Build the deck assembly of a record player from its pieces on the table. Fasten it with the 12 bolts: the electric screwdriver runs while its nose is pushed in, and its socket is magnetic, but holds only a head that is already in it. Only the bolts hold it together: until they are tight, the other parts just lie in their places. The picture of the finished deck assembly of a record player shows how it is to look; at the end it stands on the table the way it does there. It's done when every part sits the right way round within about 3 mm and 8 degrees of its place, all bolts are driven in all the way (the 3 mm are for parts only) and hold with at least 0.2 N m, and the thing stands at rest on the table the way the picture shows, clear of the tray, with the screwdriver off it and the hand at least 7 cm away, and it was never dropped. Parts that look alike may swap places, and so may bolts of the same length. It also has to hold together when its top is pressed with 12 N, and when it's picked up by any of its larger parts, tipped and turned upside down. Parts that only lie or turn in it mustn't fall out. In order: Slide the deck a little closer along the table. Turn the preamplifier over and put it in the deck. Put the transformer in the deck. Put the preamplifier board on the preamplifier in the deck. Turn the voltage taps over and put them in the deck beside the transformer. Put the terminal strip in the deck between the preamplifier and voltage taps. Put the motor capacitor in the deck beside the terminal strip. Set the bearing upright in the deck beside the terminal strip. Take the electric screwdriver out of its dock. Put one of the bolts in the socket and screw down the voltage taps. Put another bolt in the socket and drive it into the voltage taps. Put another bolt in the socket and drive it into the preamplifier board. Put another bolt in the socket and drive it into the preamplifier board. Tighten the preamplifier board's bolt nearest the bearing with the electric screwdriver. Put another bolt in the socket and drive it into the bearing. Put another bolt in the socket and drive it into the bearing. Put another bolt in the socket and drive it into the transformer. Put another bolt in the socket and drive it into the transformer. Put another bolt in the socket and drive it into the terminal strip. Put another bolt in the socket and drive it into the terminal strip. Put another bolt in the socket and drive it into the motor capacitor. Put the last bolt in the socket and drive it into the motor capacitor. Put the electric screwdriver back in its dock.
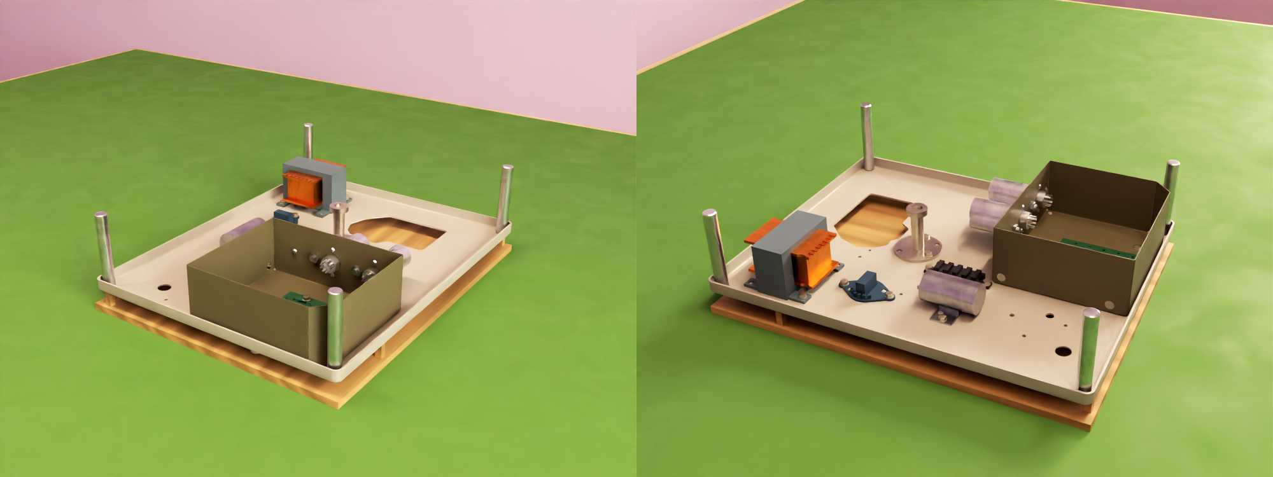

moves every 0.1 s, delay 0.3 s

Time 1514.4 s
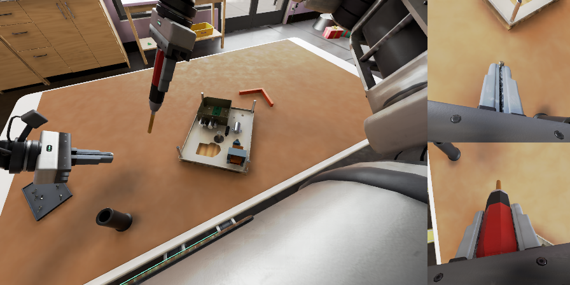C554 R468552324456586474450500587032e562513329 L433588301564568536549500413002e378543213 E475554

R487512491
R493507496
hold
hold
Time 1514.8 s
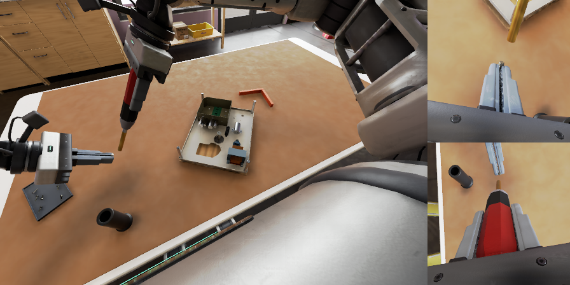C554 R458555314450581471450500587032e557515330 L433589301564568536549500413002e378544213 E475554

hold
hold
hold
hold
hold
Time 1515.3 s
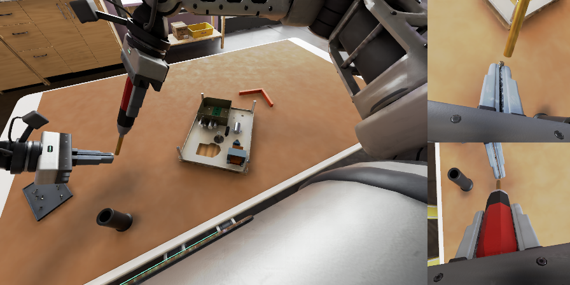C554 R457557313449581471450500587032e556516330 L433589301564568536549500413002e378544213 E475554

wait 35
L502500500
L504500500
L506500500
L506500500
L504500500
L502499500
L502499501
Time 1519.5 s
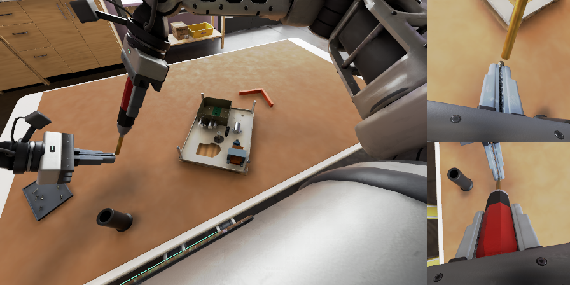C554 R457557313449581471450500587032e556516330 L435589301564568535549500413002e378544214 E475554

L502499501
L502498501
L502497500
L503496501
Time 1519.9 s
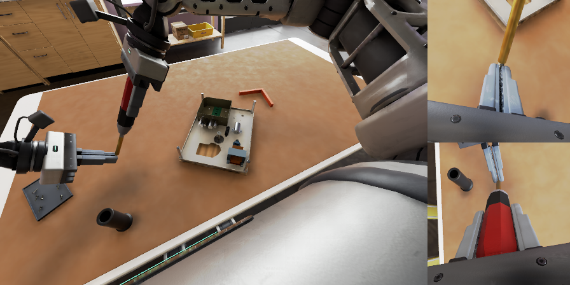C554 R457557313449581471450500587032e556515330 L436589302564568535549500413002e378544214 E475554

L503494502
L503493502
L504493502
L504494502
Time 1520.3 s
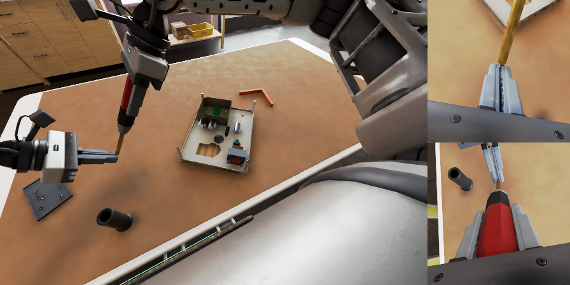C554 R457556313450581471450500587032e556515330 L437588302563569535549500413002e378544215 E475554

L504494502
hold
hold
hold
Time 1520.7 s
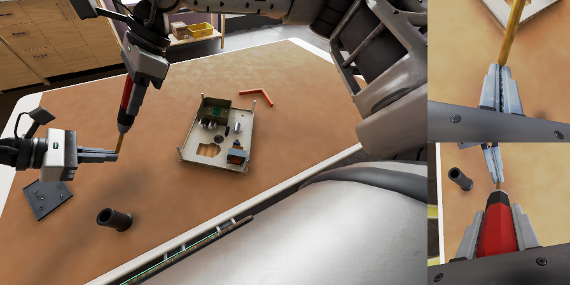C554 R457556313450581471450500587032e557515330 L437587302563569535549499413002e378543215 E475554

R499503499
hold
hold
hold
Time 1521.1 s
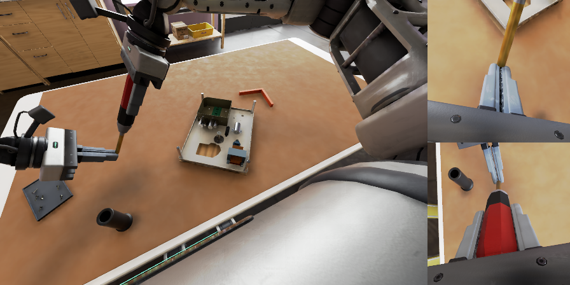C554 R457556313450581471450500587031e557515330 L437587302563569535549499413002e378543215 E475554

hold
hold
hold
hold
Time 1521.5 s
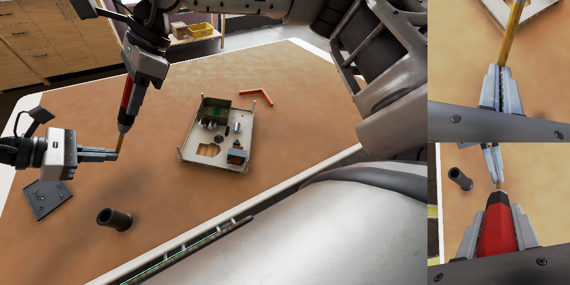C554 R457556313450581471450500587031e557515330 L437587302563569535549499413002e378543215 E475554

hold
hold
hold
hold
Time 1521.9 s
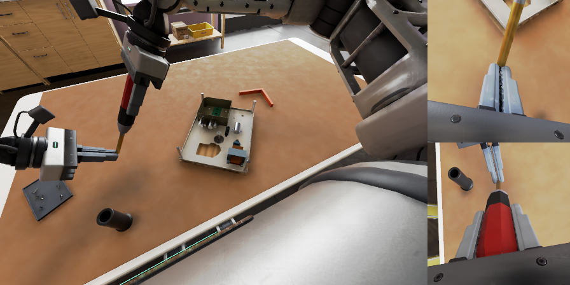C554 R457556314450581471450500587031e557515330 L437587302563569535549499413002e378543215 E475554

hold
hold
hold
hold
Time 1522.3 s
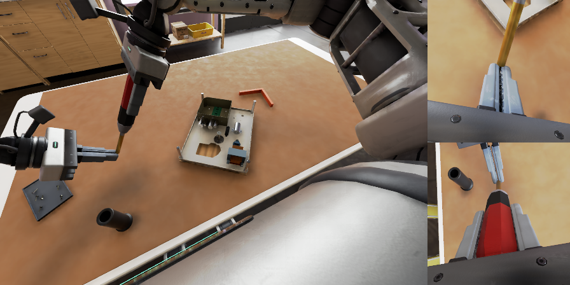C554 R457556313450581471450500587031e556515330 L437587302563569535549499413002e378543215 E475554

hold
hold
hold
hold
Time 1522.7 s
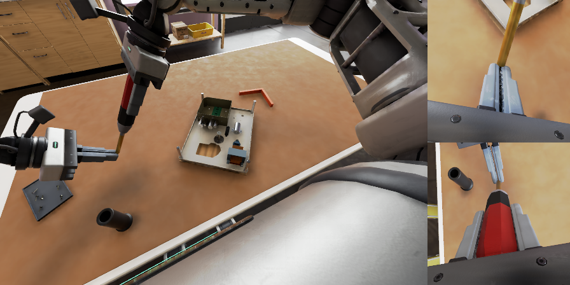C554 R457556313450581471450500587031e557515330 L437587302563569535549499413002e378543215 E475554

hold
hold
hold
hold
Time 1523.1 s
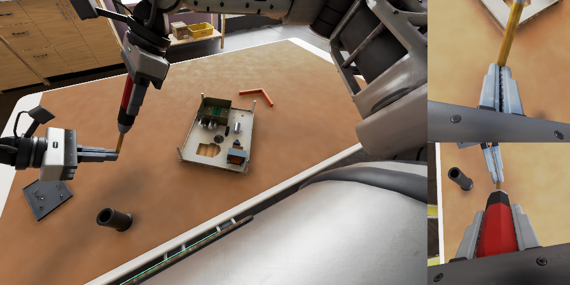C554 R457556313450581471450500587031e557515330 L437587302563569535549499413002e378543215 E475554

hold
L502497501501500499514
L503498501501500499509
hold
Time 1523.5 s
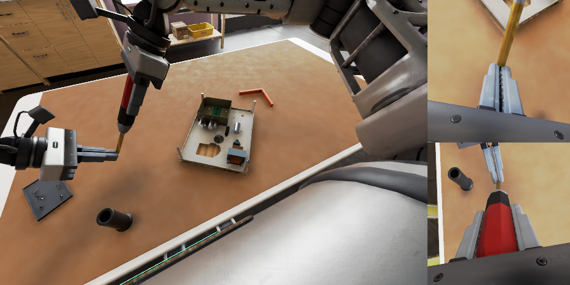C554 R457556313450581471450500587031e557515330 L437587302563569535549500413002e378543215 E475554

L500500500
hold
R504495502 L495497497499499500500
R509491506500500499500 L488493493498498500503
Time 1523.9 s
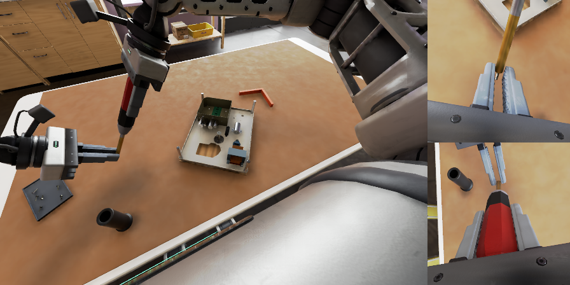C554 R457557313449581471450500587031e556516330 L438586302564568536549500413011e378543215 E475554

R521490513502501496500 L476497492494490502500
R534495519505501492500 L465507493488480504500
R546499524508500488500e524487494 L456515495483472505500
R551501528509499484500 L451521495480468506500
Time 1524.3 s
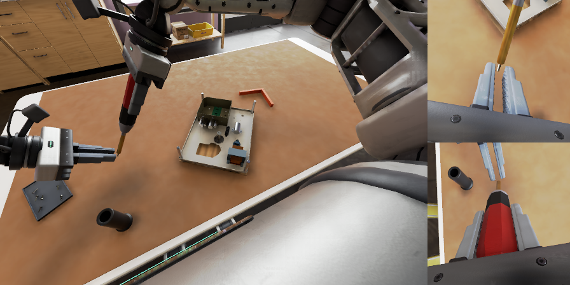C554 R461554316452583472451500587031e559514330 L433585300561570537554497416014e378541211 E475554

R552501529510500481500 L448524494479466507500
R551501529511500480500 L448523493479465507500
R548504527511500482500e512488493 L449523491479465506500
R543508524509500485500 L450523489479465506504e499498510
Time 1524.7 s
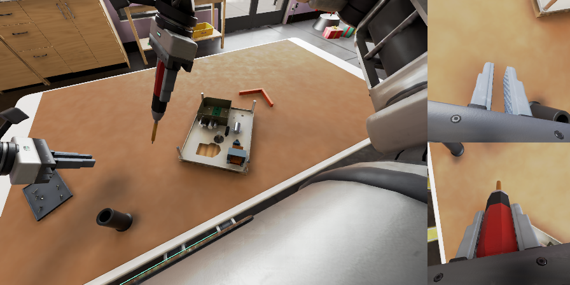C554 R482554327471594484451500587031e568509327 L413593298537585537586484451014e377538208 E475554

R535515519507500488500 L450523489479465507500
R527520516505500491500 L451520491479465507500
R517525511503500495500 L458521491481469506500
R508528507501500498500 L466523492485475505500
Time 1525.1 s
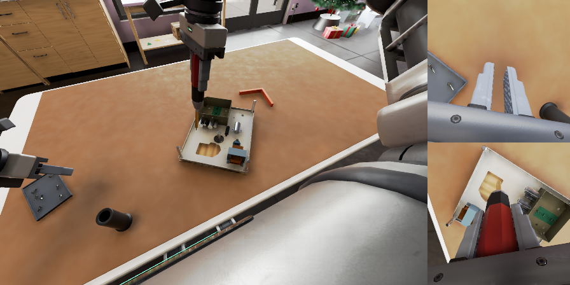C554 R498556336492600495451500587031e574506325 L394601294515596524599485498018e377537211 E475554

R503529502 L479524494490484504500
R501526500 L491523496495492502500
R501517499 L498517498498497501503
hold
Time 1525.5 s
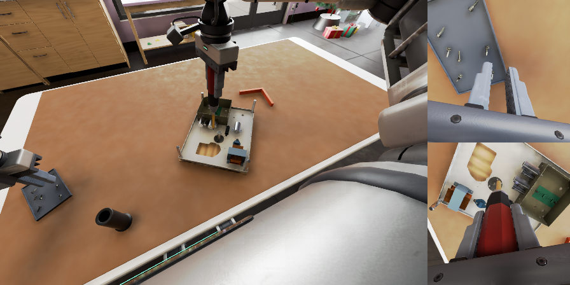C554 R504569340498600499451500587031e576511326 L376611291501600502590498543018e378540220 E475554

R500500500 L501501501500500500495
L501500500
hold
L500500500
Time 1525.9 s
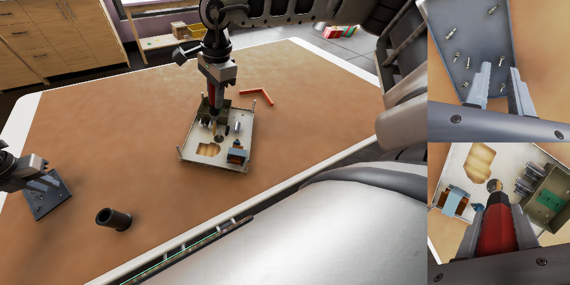C554 R505574340498600499451500587031e576513326 L376615291500600500589500545018e379541221 E475554

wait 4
R500498500500500499500
hold
hold
hold
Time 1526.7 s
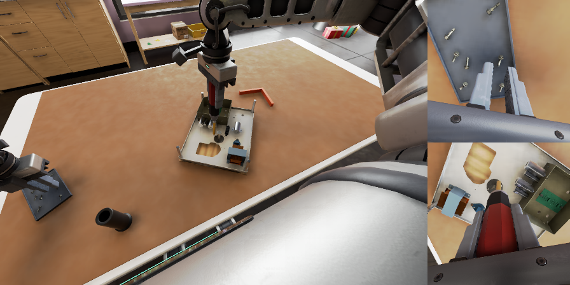C554 R505574340498600499451500587031e575513326 L376615291500600500589500545016e379541221 E475554

R500499500
hold
hold
hold
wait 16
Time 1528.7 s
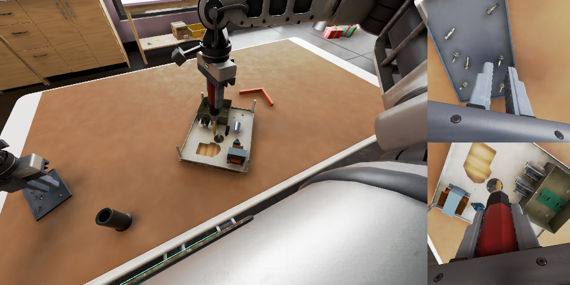C554 R505574340499600499451500587031e575513326 L376615291500600500589500545016e379541221 E475554

hold
hold
hold
hold
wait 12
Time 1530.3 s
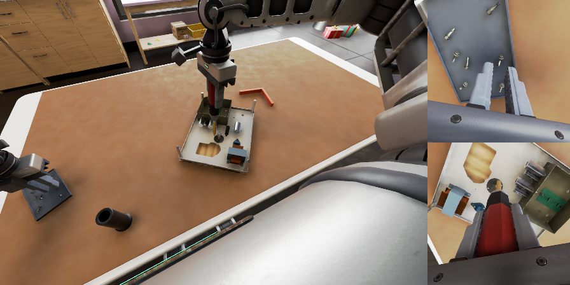C554 R505574340499600499451500587031e575513326 L376615291500600500589500545016e379541221 E475554

hold
hold
hold
hold
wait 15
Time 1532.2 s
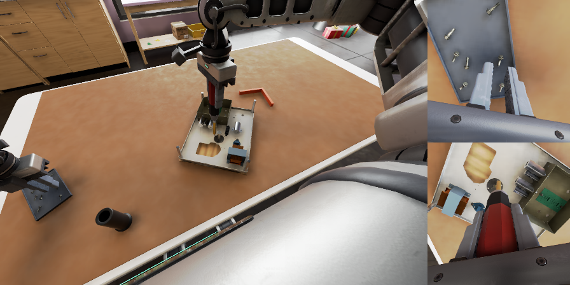C554 R505574340499600499451500587031e575513326 L376615291500600500589500545016e379541221 E475554

hold
hold
hold
hold
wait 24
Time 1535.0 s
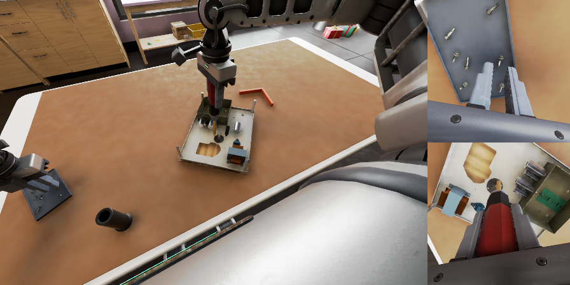C554 R505574340499600499451500587031e575513326 L376615291500600500589500545016e379541221 E475554

hold
hold
hold
hold
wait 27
